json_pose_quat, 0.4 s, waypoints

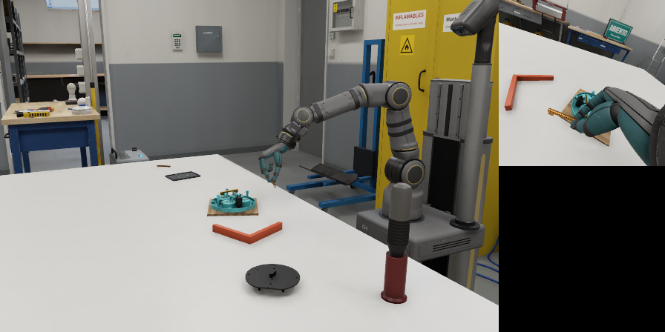R 549 -24 96, 14 41 -90, 93 -36 -1, 0, tips 13 32 104, 14 45 106, 5 38 54. Base. Camera 1134 1140 448, -39 -89 -23, -91 41 -1
{"arm": {"position": [0.549, -0.024, 0.096], "rotation": [0.132, -0.804, -0.551, -0.180], "gripper": 0.000, "thumb": [0.013, 0.032, 0.104], "index": [0.014, 0.045, 0.106], "middle": [0.005, 0.038, 0.054]}, "base": [0.000, 0.000, 0.000]}

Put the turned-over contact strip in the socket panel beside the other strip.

{"arm": {"position": [0.548, -0.025, 0.096], "thumb": [0.014, 0.039, 0.103], "index": [0.015, 0.039, 0.103]}, "base": [0.040, 0.032, 0.000]}
